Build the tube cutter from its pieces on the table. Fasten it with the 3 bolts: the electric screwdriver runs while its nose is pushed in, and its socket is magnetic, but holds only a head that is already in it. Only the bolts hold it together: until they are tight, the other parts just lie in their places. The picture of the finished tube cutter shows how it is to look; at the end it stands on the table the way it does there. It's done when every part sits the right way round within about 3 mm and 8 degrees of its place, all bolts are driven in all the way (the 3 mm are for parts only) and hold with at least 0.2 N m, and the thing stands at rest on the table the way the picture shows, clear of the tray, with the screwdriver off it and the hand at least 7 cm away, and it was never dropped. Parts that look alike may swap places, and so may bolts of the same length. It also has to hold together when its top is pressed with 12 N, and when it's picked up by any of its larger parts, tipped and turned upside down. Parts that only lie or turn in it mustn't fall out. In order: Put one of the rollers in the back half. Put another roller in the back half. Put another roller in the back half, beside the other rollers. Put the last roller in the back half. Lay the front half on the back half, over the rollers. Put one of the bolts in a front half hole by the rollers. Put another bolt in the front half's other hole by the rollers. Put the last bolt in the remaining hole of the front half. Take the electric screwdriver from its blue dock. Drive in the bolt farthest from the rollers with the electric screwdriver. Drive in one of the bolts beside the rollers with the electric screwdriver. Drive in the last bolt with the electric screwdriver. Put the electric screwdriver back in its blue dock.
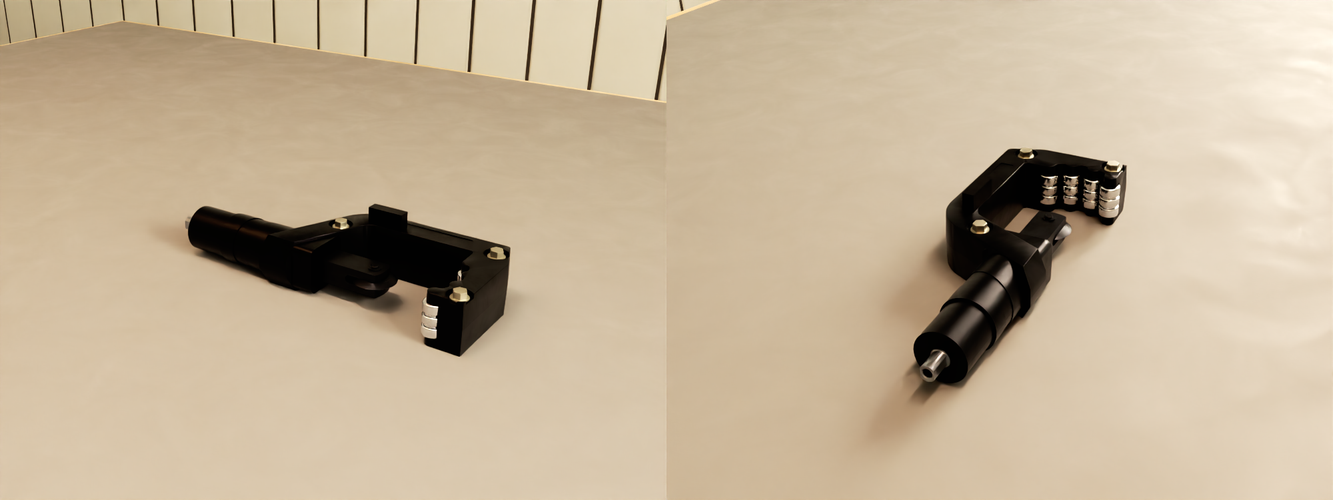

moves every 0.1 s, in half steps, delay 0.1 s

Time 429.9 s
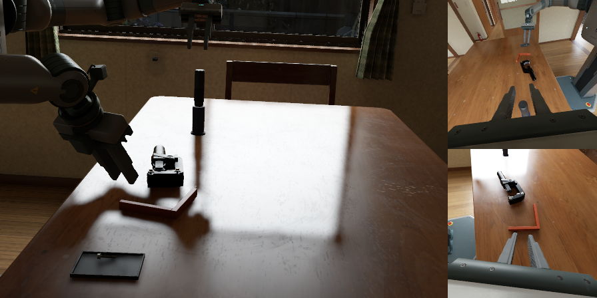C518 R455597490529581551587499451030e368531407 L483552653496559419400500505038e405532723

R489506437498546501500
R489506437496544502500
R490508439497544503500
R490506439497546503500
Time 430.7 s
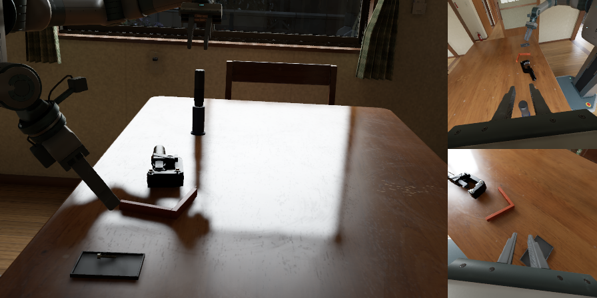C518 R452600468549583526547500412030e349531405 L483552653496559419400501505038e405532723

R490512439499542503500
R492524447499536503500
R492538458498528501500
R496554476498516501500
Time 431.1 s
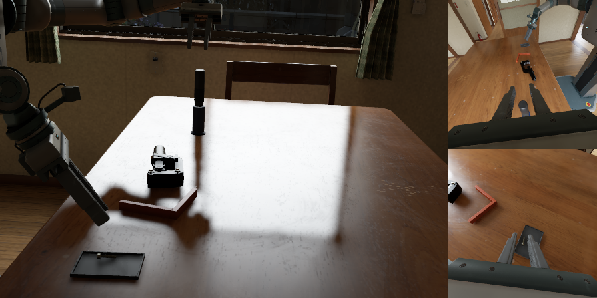C518 R451603458553584514525500403030e344531404 L483552653496559419400501505038e405532723

R495562489498508501500
R498552496
R498538501
R498520501
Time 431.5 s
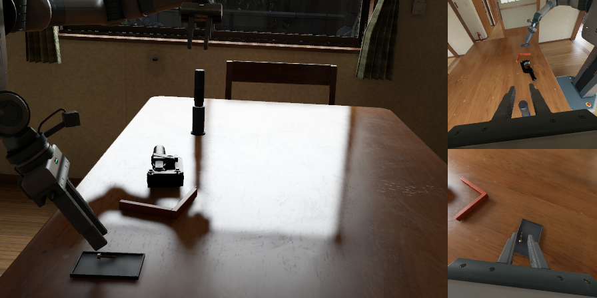C518 R451613455553584510519499402030e346532404 L483552653496559419400500505038e405532723

hold
hold
hold
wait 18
R497498499500500500485
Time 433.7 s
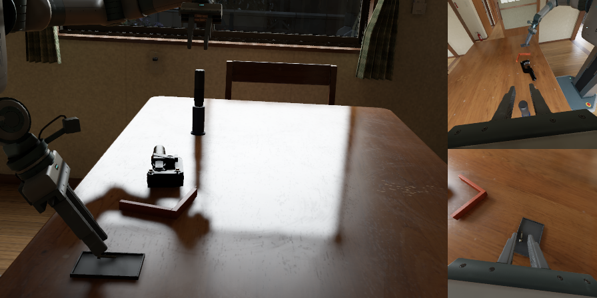C518 R451615456553584510519499402030e347533405 L483552653496559419400501505038e405532723

R498502501500498500500
R501504502500494500500
R501508502502490499500
R502510499502488499500
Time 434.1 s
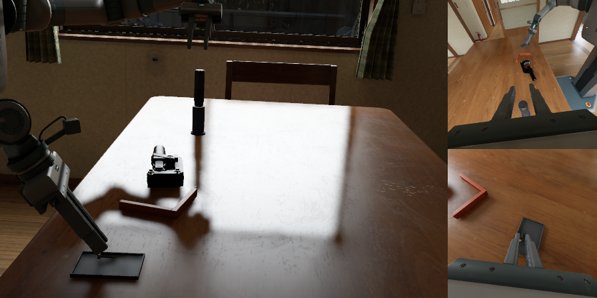C518 R451615456553584511521499402015e347533404 L483552653496559419400501505038e405532723

R500510500499490498500
R499510498
R498510501500498500500
R496512500
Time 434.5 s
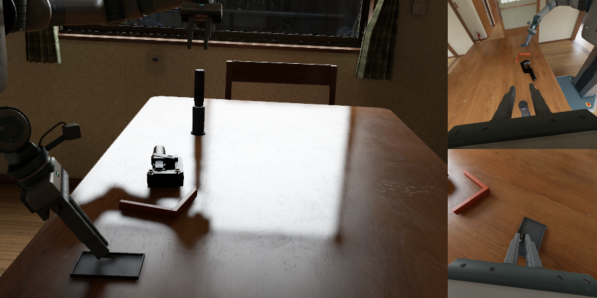C518 R451617456553584514527499404015e347533404 L483552653496559419400501505038e405532723

R496512502
R496512500
R498512501
R498510501
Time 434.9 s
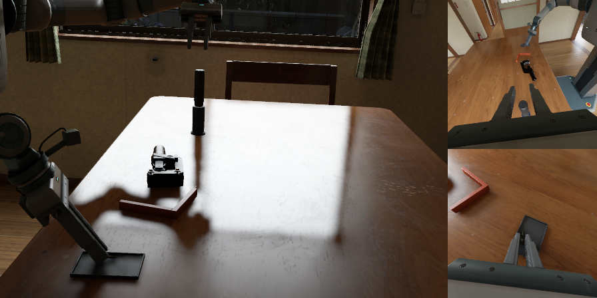C518 R451620456552584514527500404015e347533405 L483552653496559419400501505038e405532723

R498498501
hold
hold
hold
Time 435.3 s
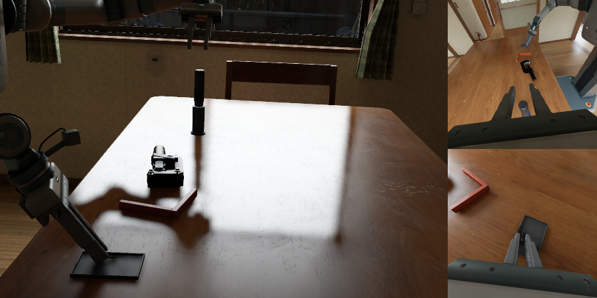C518 R451620456552584514526500404015e347533405 L483552653496559419400500505038e405533723

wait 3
R500500500
R500500500500500500485
hold
hold
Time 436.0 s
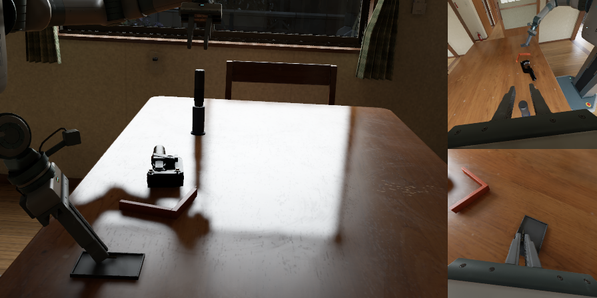C518 R451620456552584514527500404011e347533405 L483552653496559419400501505038e405532723

hold
R500498500
R497490499
R497478499
R498462501
R500454500
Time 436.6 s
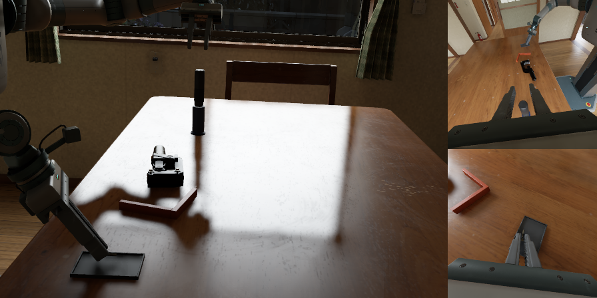C518 R451618456552584514526500404011e347533405 L483552653496559419400500505038e405532723

R500464500
R500480500
hold
hold
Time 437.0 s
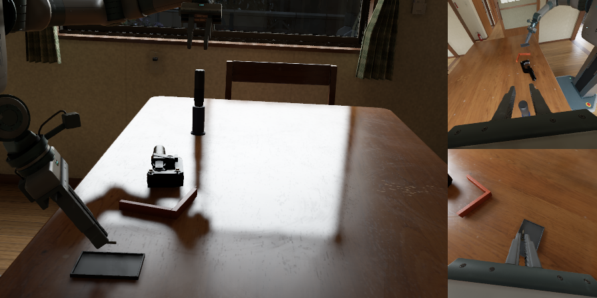C518 R451612456552584514526500404011e345532404 L483552653496559419400501505038e405532723

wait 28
R497494499
R499486498
R500472500
R499456503
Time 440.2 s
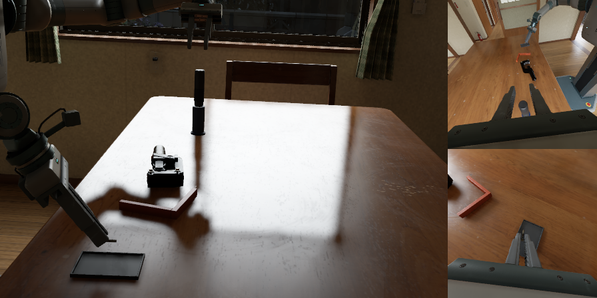C518 R451611456552584514526500404011e345532404 L483552653496559419400501505038e405532723

R501444513499504503500
R504442533498508510500
R510450561498514516500
R517464587498520525500
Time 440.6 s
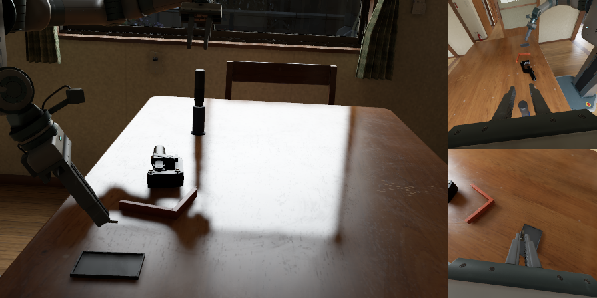C518 R452602459550586512523500403011e346531404 L483552653496559419400501505038e405532723

R519476606498526529500e668496528
R516480615498528534500
R514480619499530533500
R512482620502530534500
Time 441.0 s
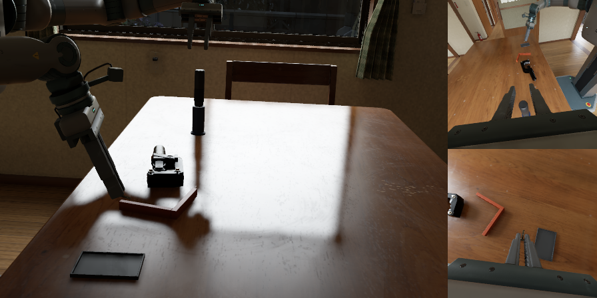C518 R455598477535594505508502400011e372531409 L483552653496559419400500505038e405532723

R513486621504528533500e664482582
R514488621504528533500 Le505502498
R515490618506528532500e636486593
R519498616508528533500 Le507512497
